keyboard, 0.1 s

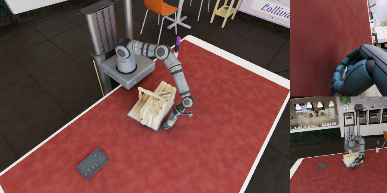R 138 942 510, -37 90 23, -51 0 -86, 0, tips 15 34 90, 16 45 91, 6 37 56. Base. Camera 946, 1 79 61, 100 -1 0

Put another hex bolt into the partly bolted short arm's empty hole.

-
